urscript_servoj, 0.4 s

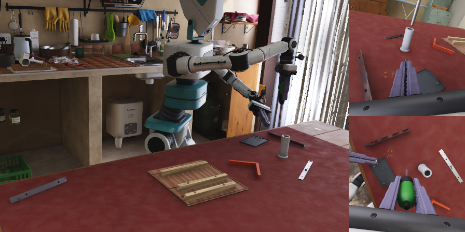R joints 100 11 -81 63 -88 104 21, 550 -65 278, 3 -2 -100, 52 -85 3, 30. L joints 36 54 -65 104 -59 18 -47, 485 56 91, 40 -85 -33, -78 -51 37, 2. Torso joints 342. Base. Camera 589 -1949 702, -29 91 -29, 95 31 5
servoj([1.7461, 0.1963, -1.4208, 1.1030, -1.5293, 1.8091, 0.3713]) # right
rq_move(195) # right
servoj([0.6266, 0.9347, -1.1275, 1.8169, -1.0288, 0.3212, -0.8125]) # left
rq_move(251) # left
set_torso([0.342])
set_base([0.000, 0.000, 0.0000])

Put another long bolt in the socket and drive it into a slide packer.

servoj([1.7718, -0.0027, -1.4047, 1.0085, -1.4985, 1.8178, 0.3691]) # right
rq_move(255) # right
servoj([0.3024, 0.7851, -0.7307, 1.7012, -0.8472, 0.5188, -1.4167]) # left
rq_move(246) # left
set_base([0.000, 0.000, 0.0001])
